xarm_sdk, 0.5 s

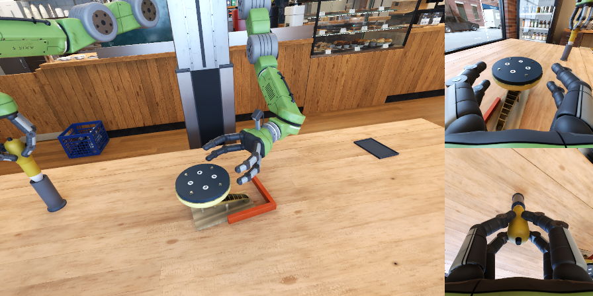R 471 -505 191, 2 3 -100, -51 86 2, 8, tips 19 -12 145, 18 12 144, -18 11 144, -18 -12 144. L 556 -11 134, 49 -86 -11, -87 -50 0, 110, tips 19 63 147, 18 -63 147, -18 -62 147, -18 62 147. Base. Camera 971 -53 437, -84 8 -53, 14 99 -7
right.set_servo_cartesian([470.7, -505.1, 191.3, 179.1, 1.6, -149.4])
right.set_gripper_position(51)
right.move_thumb(18.9, -11.7, 144.7)
right.move_index(18.4, 11.9, 143.8)
right.move_middle(-18.4, 11.0, 144.3)
right.move_ring(-18.4, -11.9, 144.1)
left.set_servo_cartesian([555.8, -10.9, 133.7, -178.8, -83.7, -61.3])
left.set_gripper_position(738)
left.move_thumb(18.5, 62.8, 146.7)
left.move_index(18.4, -62.7, 146.8)
left.move_middle(-18.4, -62.5, 147.1)
left.move_ring(-18.4, 62.4, 146.8)
base.move(0.0, 0.0, 0.0)

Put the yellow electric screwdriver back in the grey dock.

right.set_servo_cartesian([470.4, -504.5, 185.1, 179.4, 1.6, -149.4])
right.set_gripper_position(0)
right.move_thumb(16.8, -0.6, 139.6)
right.move_index(25.4, -9.1, 132.8)
right.move_middle(-11.4, -8.0, 134.3)
right.move_ring(-11.4, 10.1, 132.1)
left.set_servo_cartesian([555.6, -10.8, 133.8, -178.9, -83.8, -61.3])
left.move_thumb(18.5, 62.9, 146.7)
left.move_index(18.4, -63.3, 146.9)
left.move_middle(-18.4, -62.8, 147.0)
left.move_ring(-18.4, 62.8, 146.7)
